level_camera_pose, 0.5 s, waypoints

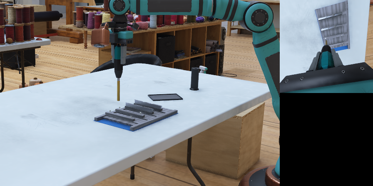R -77 338 1837, 1 100 0, 80 -1 -60, 33. Base. Camera 572, 1 25 97, 100 -2 0
R481585709501600500580499440033 B500500500

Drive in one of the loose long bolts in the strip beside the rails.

R480589709501600500580499440023
